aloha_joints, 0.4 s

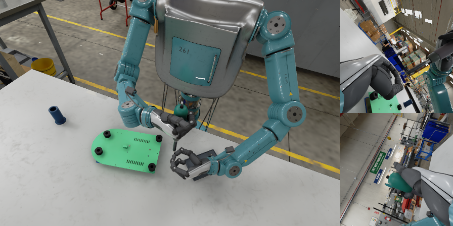R joints 46 4 -37 79 126 -47 27, 479 112 1147, -53 72 45, 79 61 -6, 0, tips 66 96 78, 21 36 84, 4 30 66. L joints 44 35 -70 71 14 43 135, 510 64 929, -17 -96 23, -98 18 3, 0, tips 19 -38 107, 20 -52 108, 6 -44 70. Torso joints 312. Base. Camera 790 129 1490, -61 -19 -77, -38 92 7
[0.769, 0.615, -1.227, 1.236, 0.250, 0.757, 2.352, 0.00, 0.019, -0.038, 0.107, 0.020, -0.052, 0.108, 0.006, -0.044, 0.070, 0.804, 0.069, -0.654, 1.374, 2.203, -0.813, 0.466, 0.00, 0.066, 0.096, 0.078, 0.021, 0.036, 0.084, 0.004, 0.030, 0.066, 0.312, 0.000, 0.000, 0.000]

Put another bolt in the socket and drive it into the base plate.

[0.770, 0.681, -1.235, 1.291, 0.241, 0.671, 2.348, 0.01, 0.018, -0.035, 0.106, 0.018, -0.059, 0.108, 0.006, -0.044, 0.074, 0.793, 0.144, -0.647, 1.498, 2.181, -0.754, 0.553, 0.00, 0.064, 0.096, 0.080, 0.022, 0.036, 0.071, 0.006, 0.034, 0.057, 0.312, 0.000, 0.000, 0.000]
